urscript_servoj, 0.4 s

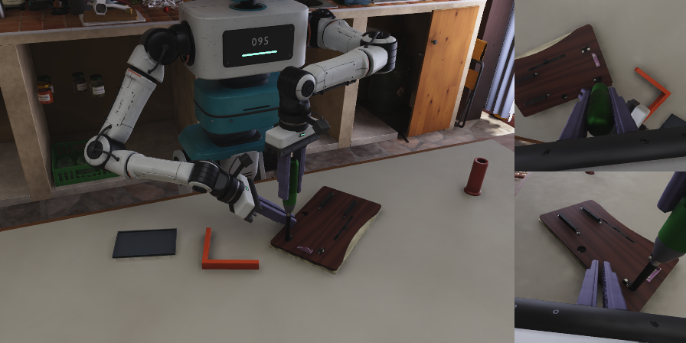R joints 13 38 -36 111 -106 52 -45, 413 -31 32, 21 79 -57, 97 -26 0, 8. L joints 94 -1 -91 72 -86 90 93, 465 -65 164, 0 0 -100, 34 -94 0, 32. Torso joints 337. Base. Camera 1269 -531 774, -77 37 -52, 42 91 2
servoj([0.2352, 0.6654, -0.6325, 1.9317, -1.8469, 0.9081, -0.7806]) # right
rq_move(239) # right
servoj([1.6366, -0.0173, -1.5932, 1.2623, -1.5043, 1.5710, 1.6288]) # left
rq_move(191) # left
set_torso([0.337])
set_base([0.000, 0.000, 0.0000])

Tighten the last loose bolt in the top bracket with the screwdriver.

servoj([0.2354, 0.6647, -0.6358, 1.9280, -1.8519, 0.9105, -0.7810]) # right
rq_move(237) # right
servoj([1.6502, -0.0174, -1.5821, 1.2581, -1.4927, 1.5853, 1.6249]) # left
rq_move(254) # left
set_base([0.000, 0.000, 0.0005])
